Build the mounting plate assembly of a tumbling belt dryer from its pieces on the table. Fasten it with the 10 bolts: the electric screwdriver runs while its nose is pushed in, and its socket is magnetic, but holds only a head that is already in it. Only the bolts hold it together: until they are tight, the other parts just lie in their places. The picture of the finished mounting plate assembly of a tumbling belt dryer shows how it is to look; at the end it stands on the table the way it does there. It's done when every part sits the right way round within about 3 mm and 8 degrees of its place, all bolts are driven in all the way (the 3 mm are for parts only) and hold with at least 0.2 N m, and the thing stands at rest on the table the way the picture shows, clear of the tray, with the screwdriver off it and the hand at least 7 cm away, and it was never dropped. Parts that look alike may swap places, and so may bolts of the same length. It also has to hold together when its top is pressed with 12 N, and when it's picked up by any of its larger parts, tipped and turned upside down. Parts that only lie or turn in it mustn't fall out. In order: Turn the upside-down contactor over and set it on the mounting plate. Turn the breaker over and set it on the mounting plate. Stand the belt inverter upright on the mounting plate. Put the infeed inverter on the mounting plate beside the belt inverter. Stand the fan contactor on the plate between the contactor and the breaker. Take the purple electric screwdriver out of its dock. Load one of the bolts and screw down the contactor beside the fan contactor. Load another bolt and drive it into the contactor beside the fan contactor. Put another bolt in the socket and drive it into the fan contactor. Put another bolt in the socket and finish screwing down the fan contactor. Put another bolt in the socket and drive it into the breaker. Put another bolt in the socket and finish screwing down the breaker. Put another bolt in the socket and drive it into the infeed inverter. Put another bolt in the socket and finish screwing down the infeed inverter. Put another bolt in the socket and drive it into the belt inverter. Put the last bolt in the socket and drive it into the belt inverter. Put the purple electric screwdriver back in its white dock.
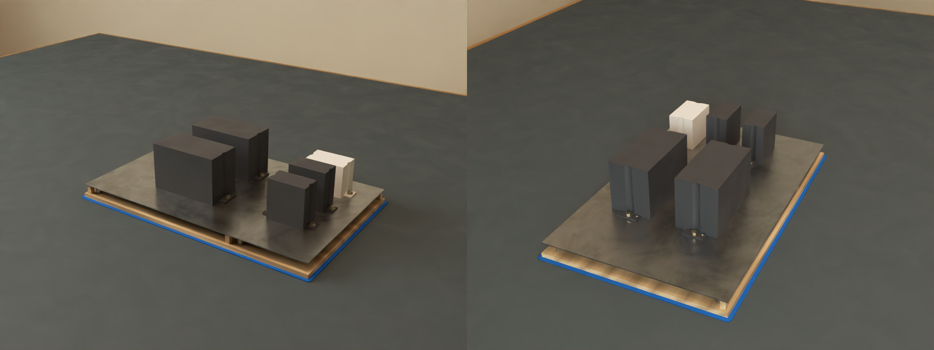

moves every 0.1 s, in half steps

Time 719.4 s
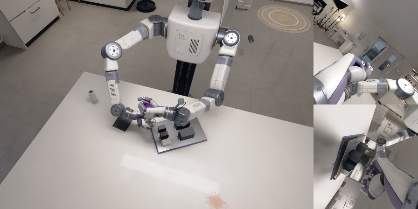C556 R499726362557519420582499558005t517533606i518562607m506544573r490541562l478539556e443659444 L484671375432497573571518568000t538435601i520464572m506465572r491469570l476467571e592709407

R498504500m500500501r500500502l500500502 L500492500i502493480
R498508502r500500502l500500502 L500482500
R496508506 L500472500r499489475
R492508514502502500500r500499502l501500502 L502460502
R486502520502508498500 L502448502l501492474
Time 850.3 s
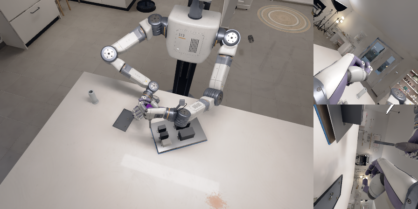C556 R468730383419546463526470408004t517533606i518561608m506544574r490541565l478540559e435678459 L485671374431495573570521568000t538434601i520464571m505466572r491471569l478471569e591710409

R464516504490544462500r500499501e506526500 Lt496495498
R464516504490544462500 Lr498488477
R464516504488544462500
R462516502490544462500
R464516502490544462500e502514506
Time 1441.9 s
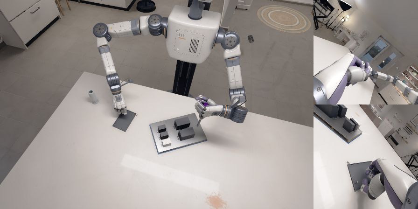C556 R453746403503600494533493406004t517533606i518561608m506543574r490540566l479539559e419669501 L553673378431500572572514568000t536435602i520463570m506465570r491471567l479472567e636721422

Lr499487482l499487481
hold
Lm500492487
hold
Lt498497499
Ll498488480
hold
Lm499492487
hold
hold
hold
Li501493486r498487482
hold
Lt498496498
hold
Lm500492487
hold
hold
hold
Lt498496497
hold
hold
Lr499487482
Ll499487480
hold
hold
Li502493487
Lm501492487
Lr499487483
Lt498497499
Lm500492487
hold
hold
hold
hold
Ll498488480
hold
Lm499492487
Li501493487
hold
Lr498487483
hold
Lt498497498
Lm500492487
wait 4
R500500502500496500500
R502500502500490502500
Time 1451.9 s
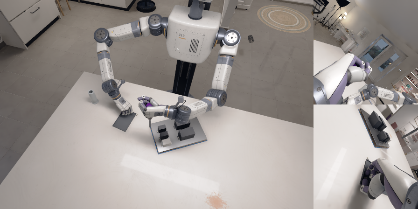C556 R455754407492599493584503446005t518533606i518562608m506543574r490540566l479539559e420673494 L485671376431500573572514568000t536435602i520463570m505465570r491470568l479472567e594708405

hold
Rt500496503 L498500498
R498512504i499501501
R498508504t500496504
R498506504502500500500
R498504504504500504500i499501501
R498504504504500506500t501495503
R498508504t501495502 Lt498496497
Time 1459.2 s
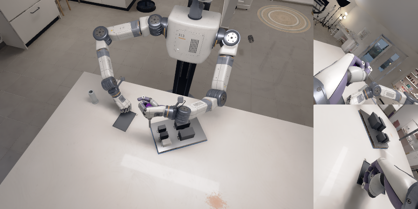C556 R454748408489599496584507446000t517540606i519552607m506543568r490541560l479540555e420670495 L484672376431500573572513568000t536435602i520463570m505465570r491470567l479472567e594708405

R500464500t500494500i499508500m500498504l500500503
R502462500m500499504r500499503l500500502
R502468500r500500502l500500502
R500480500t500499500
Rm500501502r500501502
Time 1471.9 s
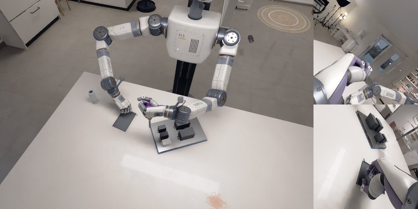C556 R454749407492599493583503444003t517534606i518561608m506543574r490541566l478539560e420671496 L484672376431500573572513568000t536435602i520463570m505465570r491470568l479472567e594708405

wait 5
Lr498487483
Lt497496497
hold
Ll498488480
hold
hold
hold
Lt498497499
Lm500492488
Rt501498500i500502500 Lr499487483
R500506500
R498514500t500499500i500501500
R498520500
R500522500
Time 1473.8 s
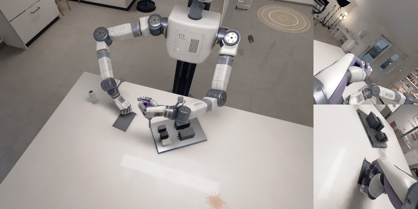C556 R454752407492599493583503444006t518532606i518562608m506543574r490541566l478539560e420672496 L484672376431500573572513568000t536435602i520463570m505465570r491470568l479472567e594708405

R502522502
R502520502 Ll499487480
R500514500e500498496
R500512500t500499501
R500512502 Lm500492487
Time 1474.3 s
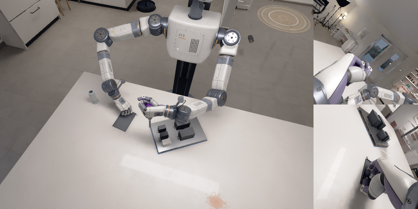C556 R454755407492599493583503444005t517533605i518562607m506543574r490541566l478539560e420673494 L485671376431500573572514568000t536435602i520463570m505465570r491470568l479472567e594708405

hold
Rt500498502
Ri499501501 Ll498488480
Rt500498503 Lr499487482
hold
Rt501497503
Rt501497503
Lt499497498
hold
Rt500499501i500499500
Rt500502500i500497499m500500499r500500499l501500499
R498512502t501505499i501495498m500500497r500500497l501500497
Rt501505499i501495498 Ll499487480
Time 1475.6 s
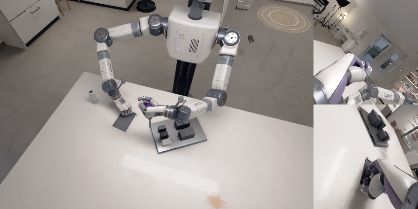C556 R454755407492599493583503444001t517535604i518559606m507543573r490541565l479539559e420673494 L484672376431500573572514568000t536435602i520463570m506465570r491470567l479472567e594708405

Rt501504499i501496499m500500497r500500497l501500497
Rm500500497r500500497l501500497
Rt500502500i500498500m500500497r500500497 Lr498487482
Rt500502500i500498500m500500497r500500497l500500498
R498506504t500502500m500500497r500500497l500500498 Ll498488480
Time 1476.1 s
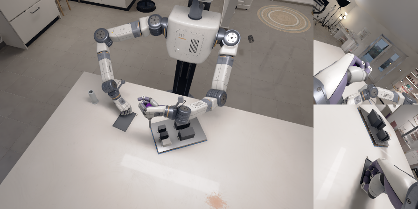C556 R454755407492599493583502444000t518540603i519555604m507543568r490540560l479539555e420673494 L484672376431500573572513568000t536435602i520463570m506465570r491470567l479472567e594708405

R498506504500502500500t500502500i500498501m500500497l500500498
Rt500502500m500500497r500501497l500501498
Rt500503499i500497500m500501498 Lt498497498
Rm500501498l500501499
R498506502t500504499m500501499r499501499l500501499
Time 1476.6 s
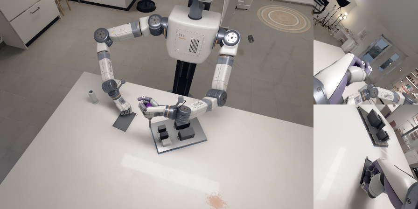C556 R454755407492599493582502443000t518540604i519554605m507544564r491541557l479540552e420673494 L484672376431500573572514568000t536435601i520463570m506465570r491471567l479472567e594708405

Rm500501499 Lt498497499
Rr499501499l500501499
R498504502i500497500r500502499
Rl500501500
R496502502i501496499
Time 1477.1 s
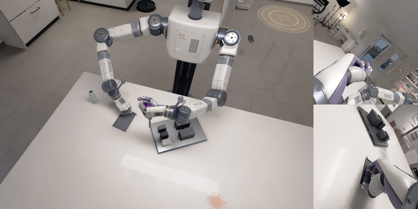C556 R454755407492599493582502443000t518540605i519554606m507545563r490543556l478542551e420673494 L484672376431500573572513568000t536435602i520463570m506465570r491471567l479472567e594708405

R496500502t501504498
R498498502
R500494502i500496499
R502492502t500505498
hold
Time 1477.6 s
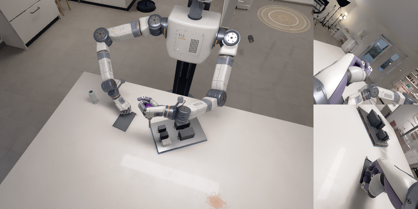C556 R454754407492599493582502443000t518540605i519554607m507545563r490543556l478542551e420673495 L484672376431500573572513568000t536435602i520463570m506465570r491471567l479472567e594708405

R500496500t500506497i501495498
hold
hold
hold
Lt497496498
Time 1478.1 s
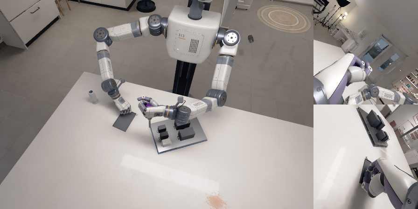C556 R454754407492599493582502443000t518541606i519554608m507545563r490543556l478542551e420673495 L484672376431500573572513568000t536435602i520463570m506465570r491471567l479472567e594708405

Ll499487480
R500492500t501504498i501496497 Lr499487483
R500484502
R500478502t500503499i500497498m500500501r500500501
R500480502r500499501l501499501
R500486500t500502499m500499502r500499501
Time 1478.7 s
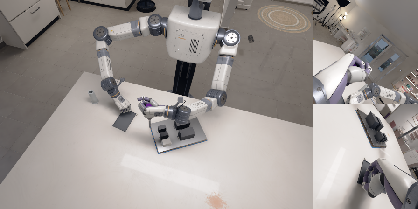C556 R454750408492599493582502443000t518541606i519554607m507545563r490543556l478542551e420671496 L484672376431500573572513568000t536435602i520463570m506465570r491470568l479472567e594708405

Rr500499501l501499501
Rm500500502r500500501l500500501
Rr500500501l500500501
Rr500500501l500500501
Rm500500501 Lt498496497l498488480
Rr500500501l501500501
Rt500501499
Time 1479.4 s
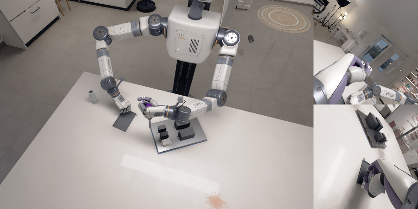C556 R454749407492599493582502443000t518541606i519554607m507544566r490542559l479541553e420671496 L484672376431500573572513568000t536434601i520463570m506465570r491470568l479472567e594708405

hold
Rm500500501 Lm500492486
hold
hold
Lt499497499
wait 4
Lt498496498
hold
Lm499492487r498487482
hold
hold
Ll499487480
hold
Rt500501500
Lr499487482
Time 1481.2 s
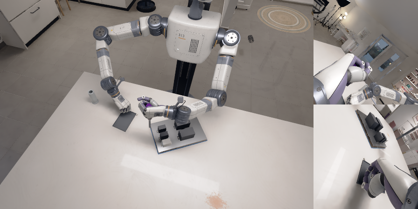C556 R454749407492599493582502443000t518540606i519554607m507544567r490542559l479541554e420671496 L484672376431500573572513568000t536435602i520463570m505465570r491471567l479472567e594708405

Lm500492487
hold
hold
Lt498496497
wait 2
R502496500498498500500
R504492500 Ll498488480
R506486498494496502500
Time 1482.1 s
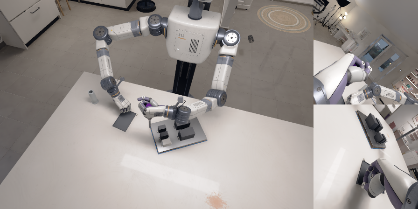C556 R454749407492599492583502444000t518540606i519553607m507544567r490542559l479541554e419671496 L484672376431500573572513568000t536434601i520463570m505465570r491470567l479472567e594708405

R510482494490496504500
R516478490482492504500 Lm500492487
R524476490478490504500 Lt498497499
R528476488474488506500
R530478484470486508500
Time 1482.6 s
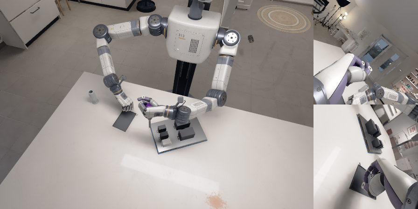C556 R458743404490597476587497450000t518540606i519553607m507544567r490542559l479541554e419670499 L484672376431500573572513568000t536435602i520463570m505465570r491470567l479472567e594708405

R532478484468484508500
R534480484466484508500
R534480484466484508500
R534482482466484508500
R534480482466484508500
